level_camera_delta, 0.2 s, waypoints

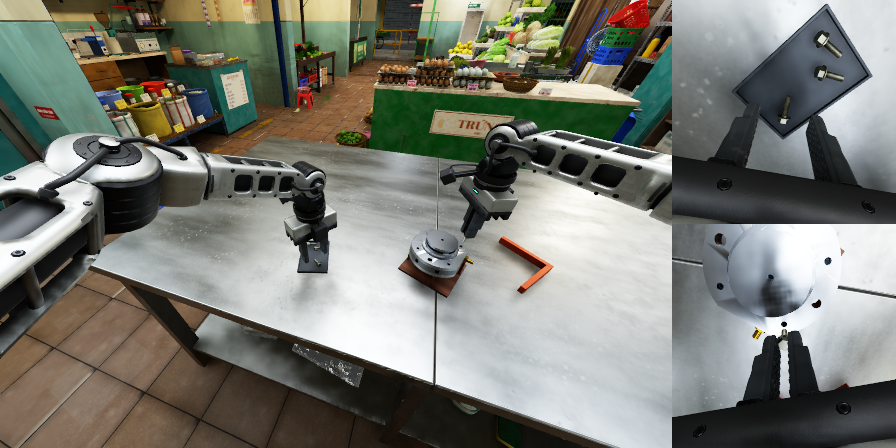R 304 367 414, 0 100 -1, -7 1 100, 9. L -54 449 421, 2 100 0, 82 -2 57, 44. Base. Head 0 40. Camera 494, 0 64 77, 100 0 0

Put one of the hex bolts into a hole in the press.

R499502501501501499491 L499501500500502502500 B500500500
